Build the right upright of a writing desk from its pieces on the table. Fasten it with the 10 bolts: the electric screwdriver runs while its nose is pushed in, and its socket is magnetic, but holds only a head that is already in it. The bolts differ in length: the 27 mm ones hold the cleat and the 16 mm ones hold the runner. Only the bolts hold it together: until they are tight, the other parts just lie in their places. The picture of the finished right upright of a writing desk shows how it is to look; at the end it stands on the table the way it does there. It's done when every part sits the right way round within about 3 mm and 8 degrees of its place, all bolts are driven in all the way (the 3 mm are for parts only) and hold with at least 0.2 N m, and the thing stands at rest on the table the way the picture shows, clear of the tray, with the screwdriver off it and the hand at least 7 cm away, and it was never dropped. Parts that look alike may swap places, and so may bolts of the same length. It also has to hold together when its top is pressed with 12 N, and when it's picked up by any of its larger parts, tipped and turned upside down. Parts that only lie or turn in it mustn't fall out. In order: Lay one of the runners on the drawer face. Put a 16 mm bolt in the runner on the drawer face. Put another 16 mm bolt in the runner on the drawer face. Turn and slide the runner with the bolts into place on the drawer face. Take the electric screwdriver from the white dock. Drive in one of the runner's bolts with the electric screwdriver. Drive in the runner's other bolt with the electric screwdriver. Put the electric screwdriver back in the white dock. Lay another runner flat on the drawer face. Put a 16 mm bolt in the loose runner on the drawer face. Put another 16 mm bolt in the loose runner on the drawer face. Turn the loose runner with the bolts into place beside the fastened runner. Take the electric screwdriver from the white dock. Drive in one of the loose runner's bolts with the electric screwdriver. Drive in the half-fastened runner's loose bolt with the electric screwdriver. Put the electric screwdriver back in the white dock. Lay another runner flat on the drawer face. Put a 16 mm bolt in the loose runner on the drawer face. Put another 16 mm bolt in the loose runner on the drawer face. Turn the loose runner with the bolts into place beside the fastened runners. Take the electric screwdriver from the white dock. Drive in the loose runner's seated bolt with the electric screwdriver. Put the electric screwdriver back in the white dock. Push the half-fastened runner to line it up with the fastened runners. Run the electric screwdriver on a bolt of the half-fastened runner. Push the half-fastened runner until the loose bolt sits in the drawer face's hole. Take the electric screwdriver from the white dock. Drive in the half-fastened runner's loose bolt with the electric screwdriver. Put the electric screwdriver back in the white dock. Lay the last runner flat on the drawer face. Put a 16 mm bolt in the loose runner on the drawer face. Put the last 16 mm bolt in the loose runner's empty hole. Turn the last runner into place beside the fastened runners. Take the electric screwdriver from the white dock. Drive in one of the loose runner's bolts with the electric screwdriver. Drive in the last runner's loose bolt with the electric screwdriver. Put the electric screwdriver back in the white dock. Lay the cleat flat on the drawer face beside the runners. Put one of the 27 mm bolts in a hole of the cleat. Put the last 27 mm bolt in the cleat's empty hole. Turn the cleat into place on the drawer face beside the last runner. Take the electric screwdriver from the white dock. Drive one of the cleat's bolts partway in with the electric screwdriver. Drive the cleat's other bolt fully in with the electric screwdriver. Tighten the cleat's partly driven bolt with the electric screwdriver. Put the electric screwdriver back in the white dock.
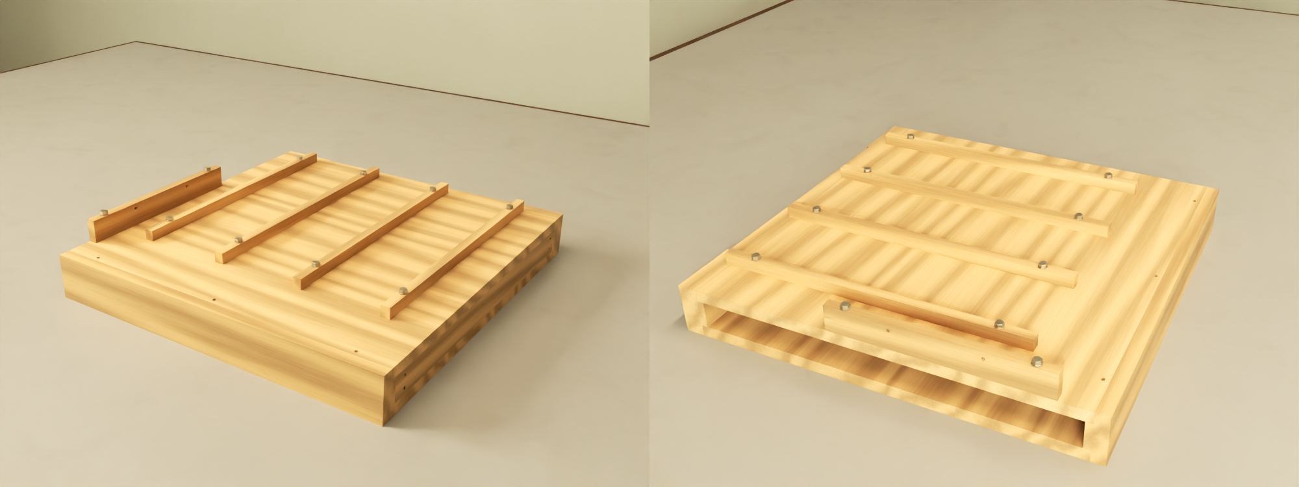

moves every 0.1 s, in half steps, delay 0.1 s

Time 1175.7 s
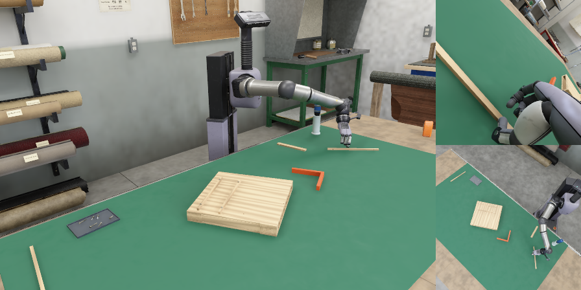C522 R650660633500600500487500401010t514523590i515555592m505536562r491534555e580592653

R503522500500508500500
R503526500
R503524500
hold
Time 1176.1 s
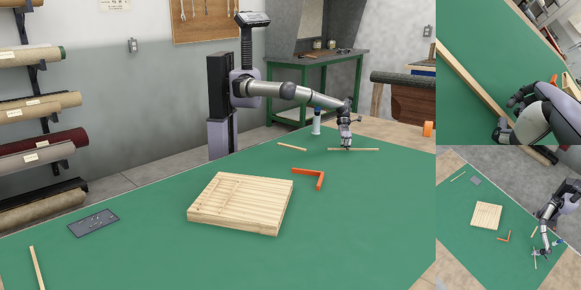C522 R650663633500600501484501401010t514523590i515555592m505536562r491534555e581594654

hold
hold
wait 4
R500500503
hold
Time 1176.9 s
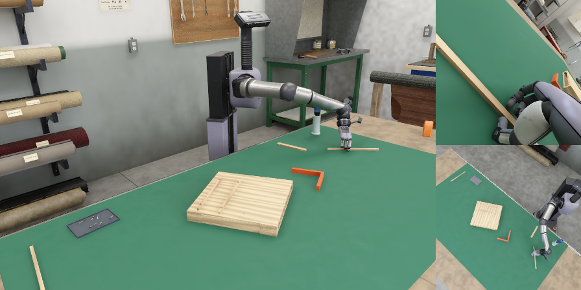C522 R650665633500600501483501401010t514523590i515555592m505536562r491534555e582595655

R499502501
R499502501
R499504501
Rt500501500i499499500
Ri500499500
Rt500504499i500497499m500500499r500500499
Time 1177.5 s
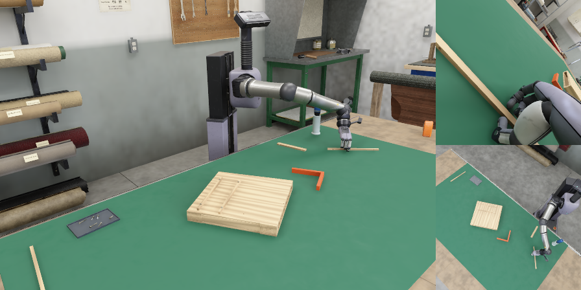C522 R650665633500600500483500401009t514524590i515555591m505536562r491534555e582595655

Rt501506498i501495498m500500497r500500497
hold
Rm500500497
Rt500502499i500498500m500500497r500500498
R499500501t500502500r500500498
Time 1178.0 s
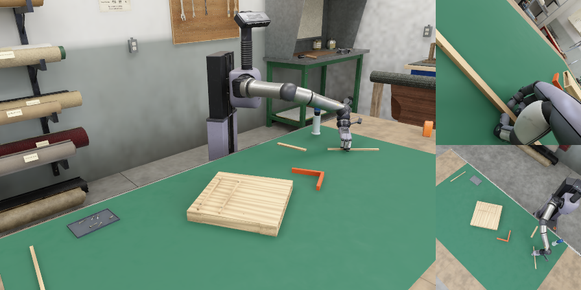C522 R650666633500600501483501401002t515529589i516550589m505536559r491534552e582595655

Rt500502500i500498500m500500497r500500498
Rt500503500i500497500r500500498
R500502503m500500497r500501498
Rt500503499i500497500r500501498
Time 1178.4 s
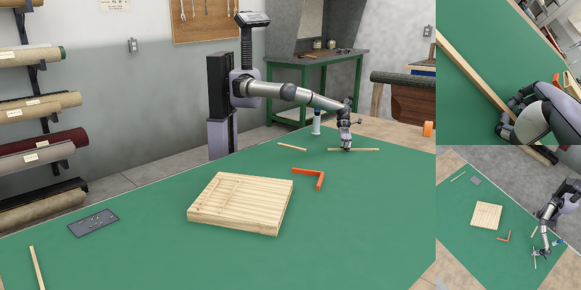C522 R650666633500600500483500401000t515530589i515549589m505536556r491534550e582595655

Rm500501498r500501498
R500502503i501497499
Rt501504499i501496499m500501499r500501499
Rr500501499
hold
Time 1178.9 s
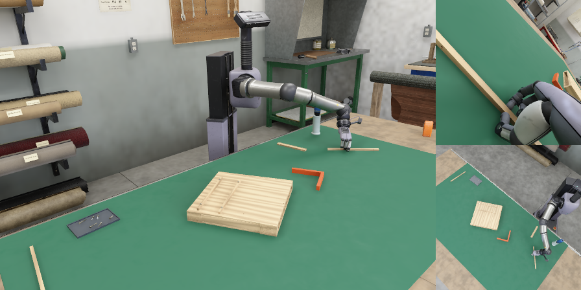C522 R650666633500600500483500401000t515530589i516549590m505537553r491535548e582595655

R500502503
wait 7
Re554402591
hold
hold
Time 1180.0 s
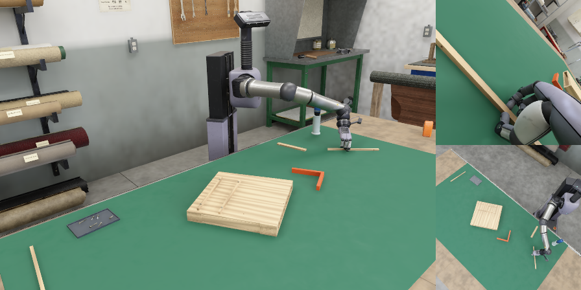C522 R650666633500600501484501401000t515531589i516550590m505537553r491536547e583594656

Rt500503499
hold
hold
hold
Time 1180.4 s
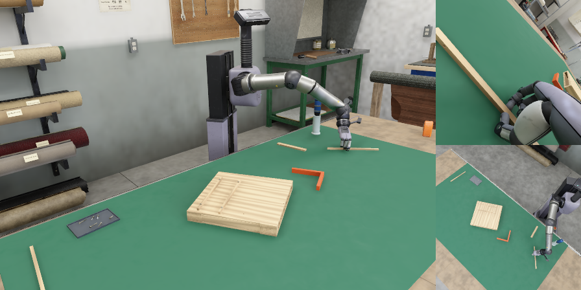C522 R650666634500600501484501401000t515530589i516548590m505537553r491536547e589583666

hold
hold
Rt501506498
hold
Rt501505498
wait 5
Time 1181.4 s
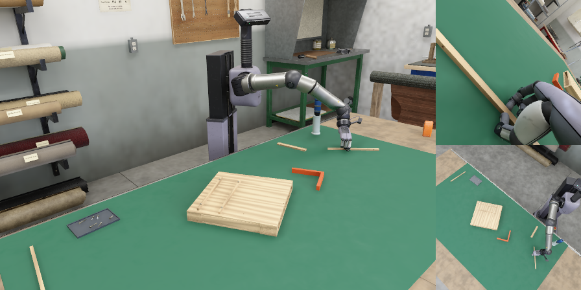C522 R651666633500600500483500401000t515530589i516548590m505537553r491536547e589583666

hold
Ri500497500
hold
hold
Rt501506498
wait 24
Ri500498499
hold
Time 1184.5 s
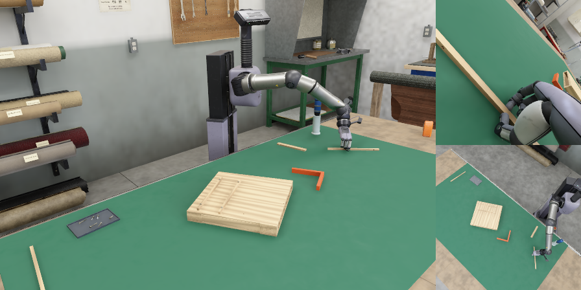C522 R651666633500600500484500401000t515530590i516548591m505537553r491536547e589583666

hold
hold
R497498500
R497474500
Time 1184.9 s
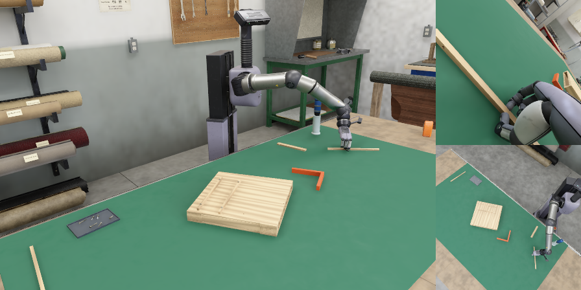C522 R651666633500600500484500401000t515530590i516548590m505537553r491536547e589583666

R497446500
R499412501i501496499
R499392504
R490388507i501495498
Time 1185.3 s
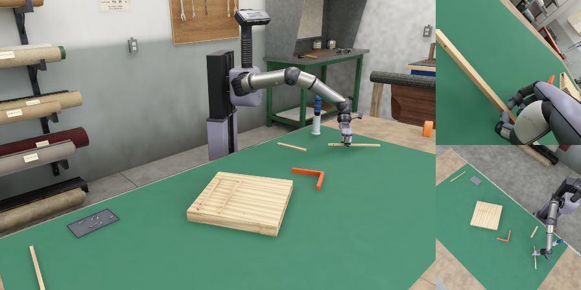C522 R650657633500600500483500401000t515531590i516549591m505537553r491536547e588578666

R473398510t501505498e457424487
R442426517503498500500
R414456523506496500500
R394478526508494500500
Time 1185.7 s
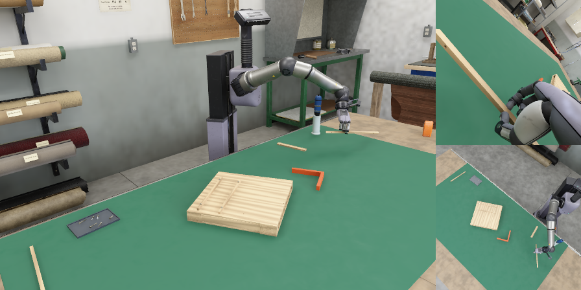C522 R646643634500600501484501401000t515531590i516548591m505537553r491536547e582566665

R385490528508494500500
R379494531508496500500e410438469
R378496532508496500500
R386496532508496500500
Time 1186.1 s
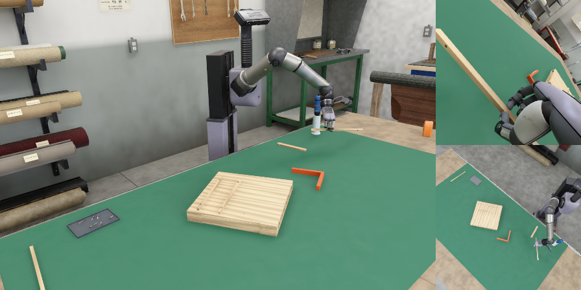C522 R628641638501600505487505401000t515531590i516548591m505537553r491536547e569554660

R399498527507496501500
R428500520e445480486
hold
hold
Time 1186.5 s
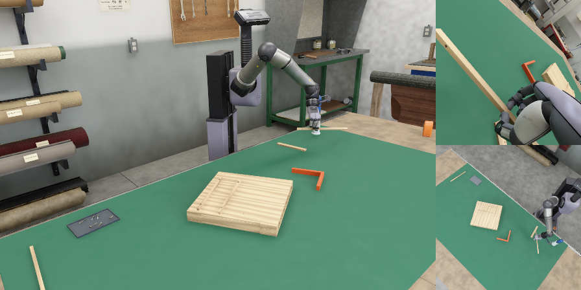C522 R613641642501600508489508401000t515531590i516548591m505537553r491536547e557547657

hold
hold
hold
R500498503
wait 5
Rt500505498
hold
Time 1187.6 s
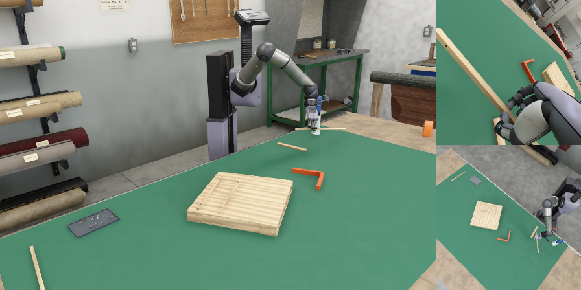C522 R612641642500600509489509401000t515531590i516548591m505537553r491536547e555547656

hold
Ri501495497
hold
hold
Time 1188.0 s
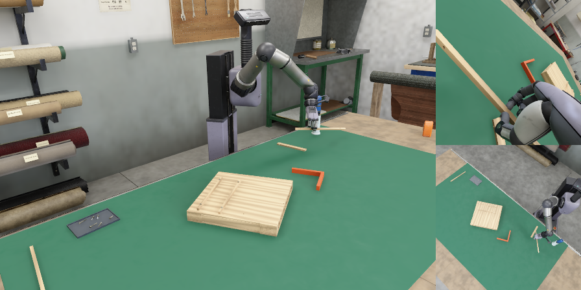C522 R612641642500600509489509401000t515531590i516548591m505537553r491536547e555547656

hold
hold
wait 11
B497495498
B491486494
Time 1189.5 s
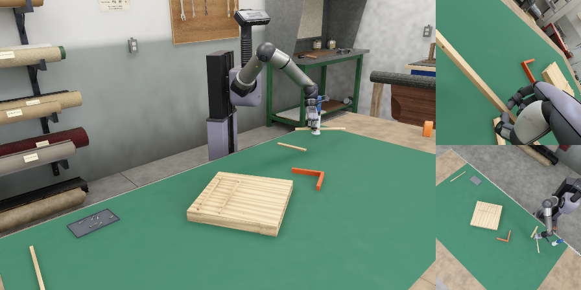C522 R612641642500600509489509401000t515531590i516548591m505537553r491536547e555547656

R496498499501500499500 B484474490
B477464486
B472456483
B468451480
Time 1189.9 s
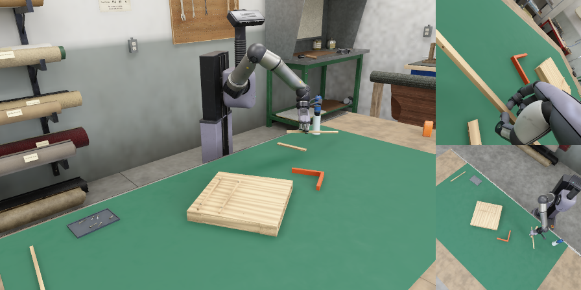C522 R597641631501600509486509401000t515531590i516548591m505537553r491536547e543547648

B467448479
B467449480
B469452481
B473458483
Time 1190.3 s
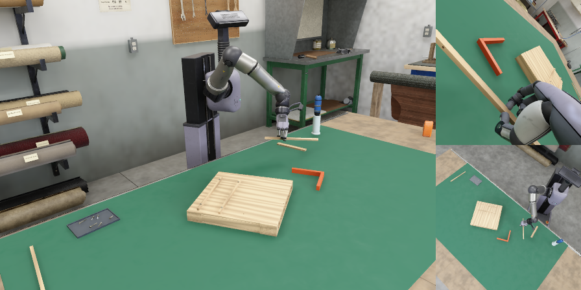C522 R568641611502600509480510403000t515531590i516548591m505537553r491536547e516547632

B479467486
B486478491
B493489496
B497493497
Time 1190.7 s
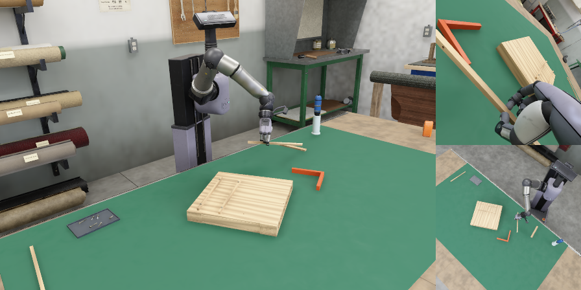C522 R550641601502600509476510403000t515531590i516548591m505537553r491536547e497547623

B494487495
B488474491
B482462487
Rt501505498 B478453483
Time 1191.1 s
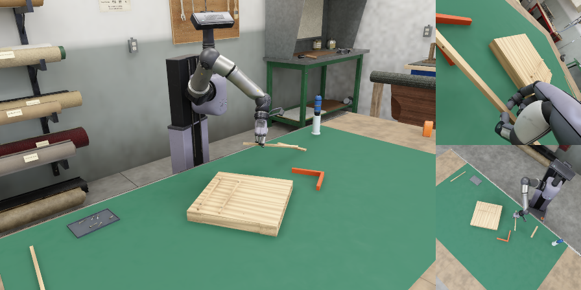C522 R542641595502600509474509404000t515531590i516548591m505537553r491536547e490547618

B475447480
B473445479
B473446480
B475449482
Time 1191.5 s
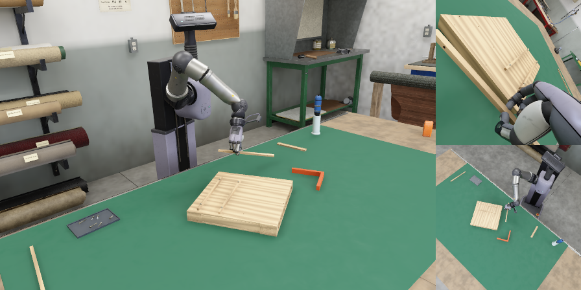C522 R514641577503600509468509406000t515531590i516548591m505537553r491536547e464547604

B479455484
B483464486
B489476490
B495488496
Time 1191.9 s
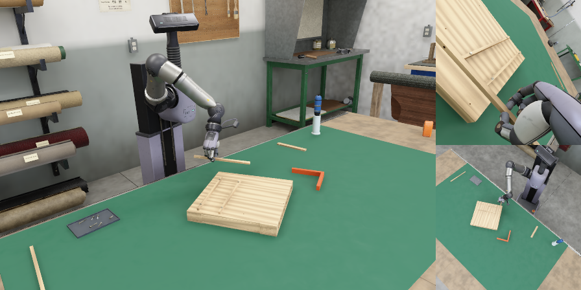C522 R490641564503600509464510407000t515531590i516548591m505537553r491536547e441547592

hold
hold
hold
hold
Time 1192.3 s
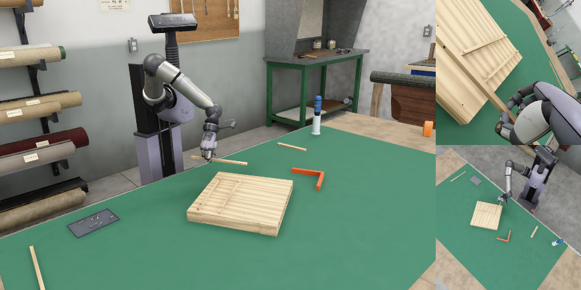C522 R489641563503600509464509407000t515531590i516548591m505537553r491536547e438547591

hold
hold
hold
hold
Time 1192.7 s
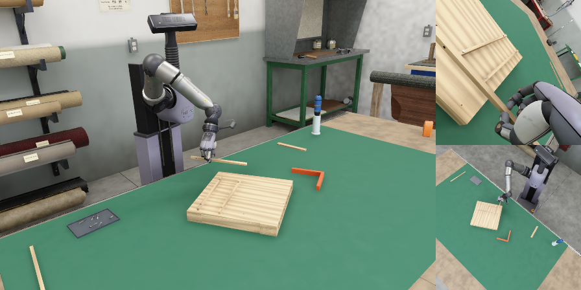C522 R489641563503600509464509407000t515531590i516548591m505537553r491536547e437547591

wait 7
R503512504
R506536506503500499500
R508552507512500495500
R506558506524500490500
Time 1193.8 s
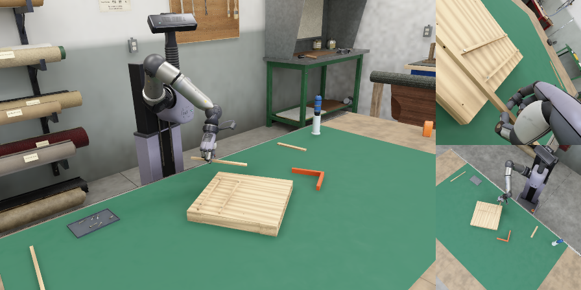C522 R489643563503600509464510407000t515531590i516548591m505537553r491536547e439548590

R501548503535500487500
R500534500541500484500e452546455
R500520500544500483500
R501512498544500483500
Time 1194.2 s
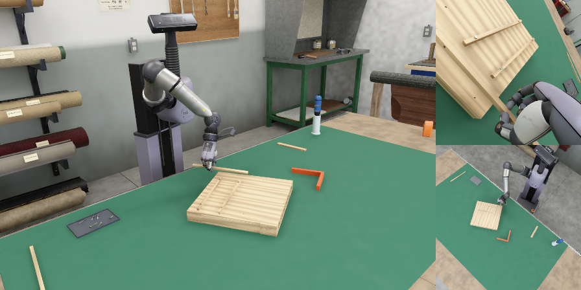C522 R490651564509597525465526410000t515531590i516548591m505537553r491536547e436554585

R501508498544500483500
R499506497545500481500
R498504499545500481500
R498504499545500481500
